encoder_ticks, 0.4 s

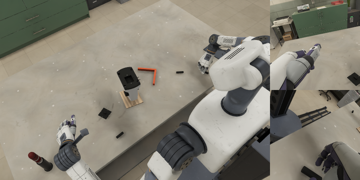R joints 58 62 -89 59 126 -77 -124, 450 -457 13, 0 0 -100, -29 96 0, 14, tips 17 26 106, 17 68 108, 6 43 74, -10 40 66, -22 39 59. L joints -9 43 43 117 72 -79 14, 447 453 273, 25 -42 -87, -96 -20 -18, 0, tips 64 -95 80, 23 -81 105, 5 -84 111, -13 -79 106, -32 -69 91. Torso joints 724. Base. Camera -70 442 1165, 49 -30 -81, -59 -80 -6
2711,2750,1039,2715,3486,1171,635,14,17,26,106,17,68,108,6,43,74,-10,40,66,-22,39,59,1943,2542,2534,3375,2867,1153,2210,0,64,-95,80,23,-81,105,5,-84,111,-13,-79,106,-32,-69,91,724,0,0,2048

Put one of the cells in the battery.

2690,2724,1044,2671,3489,1175,610,15,17,27,107,17,68,108,6,43,74,-10,41,67,-21,39,59,1943,2542,2534,3375,2867,1153,2210,0,65,-95,80,23,-81,105,5,-84,111,-14,-78,105,-32,-69,91,724,0,0,2048
